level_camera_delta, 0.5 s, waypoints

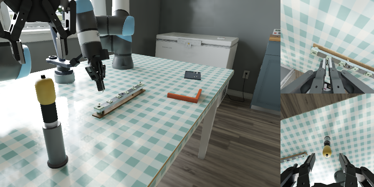R -176 66 345, 0 100 1, -75 0 -67, 63. L -142 247 664, 24 94 -25, 21 21 96, 6. Camera 342, 1 39 92, 100 -3 0

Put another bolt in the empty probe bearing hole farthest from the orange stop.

R500500500500500500500 L516512502506534456494
